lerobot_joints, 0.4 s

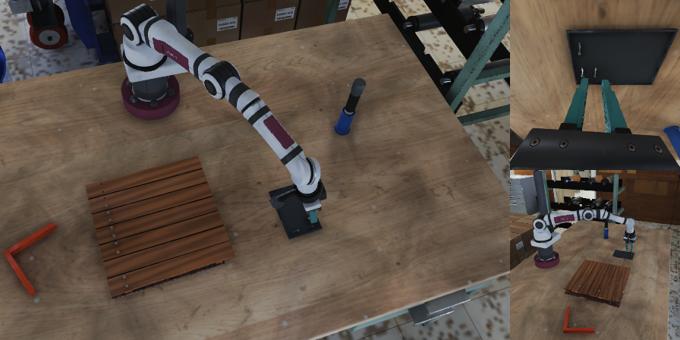R joints -26 76 34 -7 75 -86, 516 311 33, 1 25 -97, -100 7 1, 22. Camera 1003 -117 1210, -47 24 -85, 32 94 8
{"j1.pos": -26.2, "j2.pos": 75.6, "j3.pos": 34.3, "j4.pos": -7.3, "j5.pos": 74.9, "j6.pos": -86.0, "grip.pos": 28}

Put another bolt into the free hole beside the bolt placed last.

{"j1.pos": -26.0, "j2.pos": 77.1, "j3.pos": 32.1, "j4.pos": -7.6, "j5.pos": 76.4, "j6.pos": -88.9, "grip.pos": 12}
